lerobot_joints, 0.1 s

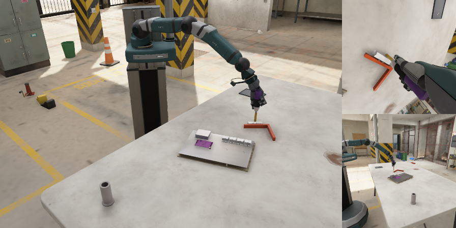R joints -54 75 50 17 -109, 554 620 130, 84 19 -51, -51 58 -63, 0, tips 72 92 78, 22 51 85, 5 42 72. Torso joints 716. Base. Camera 1847 144 815, -88 1 -48, 3 100 -4
{"j1.pos": -54.1, "j2.pos": 75.3, "j3.pos": 49.5, "j4.pos": 17.0, "j5.pos": -108.8, "grip.pos": 0, "thumb_x.pos": 71.7, "thumb_y.pos": 92.0, "thumb_z.pos": 78.2, "index_x.pos": 22.0, "index_y.pos": 50.9, "index_z.pos": 85.2, "middle_x.pos": 4.7, "middle_y.pos": 41.9, "middle_z.pos": 72.4, "t1.pos": 716.0, "forward.pos": 0.0, "left.pos": 0.0, "turn_left.pos": 0.0}

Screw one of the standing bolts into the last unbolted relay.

{"j1.pos": -53.8, "j2.pos": 75.6, "j3.pos": 48.9, "j4.pos": 17.1, "j5.pos": -108.3, "grip.pos": 0, "thumb_x.pos": 64.0, "thumb_y.pos": 95.6, "thumb_z.pos": 79.5, "index_x.pos": 22.0, "index_y.pos": 49.2, "index_z.pos": 79.4, "middle_x.pos": 5.0, "middle_y.pos": 43.2, "middle_z.pos": 65.5, "t1.pos": 716.1, "forward.pos": 0.0, "left.pos": 0.0, "turn_left.pos": 0.0}
